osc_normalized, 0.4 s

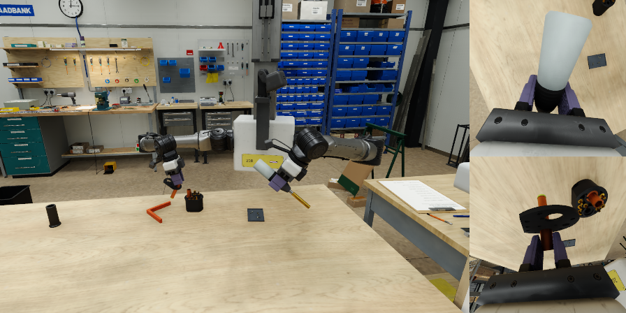R 352 -345 208, -4 26 -97, -99 -13 0, 20. L 574 92 329, -10 -57 -82, -98 18 0, 37. Base. Camera 1397 116 689, -93 -18 -32, -19 98 -1

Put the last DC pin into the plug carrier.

[-0.028, 0.155, -0.007, 0.039, 0.006, 0.439, 1.00, 0.000, 0.000, 0.000, 0.000, 0.000, 0.000, 1.00, 0.000, 0.000, 0.000]
